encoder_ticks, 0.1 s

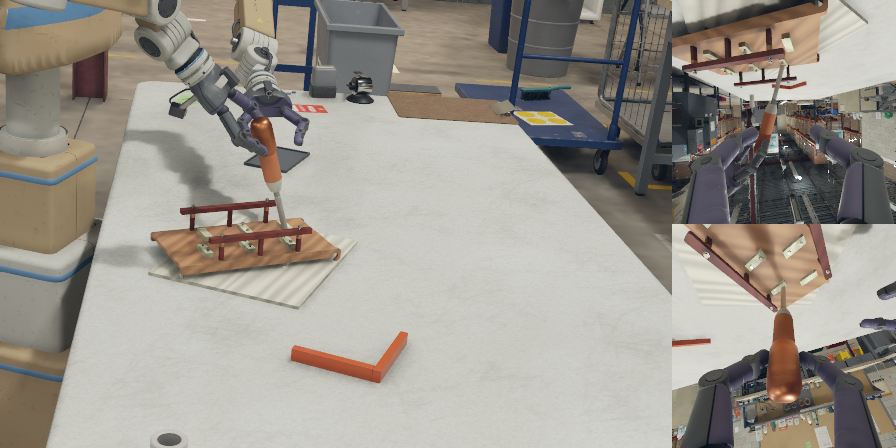R joints 93 40 -105 114 -42 -35 57, 506 -159 214, 63 30 -71, -17 95 26, 29, tips 0 -23 145, 0 22 145. L joints 70 29 -115 92 18 -7 -18, 481 -5 172, 48 -82 -31, 87 50 0, 59, tips 0 38 145, 0 -38 146. Torso joints 532. Base. Camera 1030 -1779 739, -22 91 -36, 96 27 9
3105,2503,856,3340,1574,1654,2692,29,0,-23,145,0,22,145,2847,2381,742,3098,2253,1972,1843,59,0,38,145,0,-38,146,532,0,0,2048

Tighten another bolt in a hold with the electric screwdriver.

3141,2417,867,3266,1469,1717,2757,14,0,0,136,0,-10,130,2847,2380,743,3097,2253,1973,1843,59,0,38,146,0,-38,146,532,0,0,2048
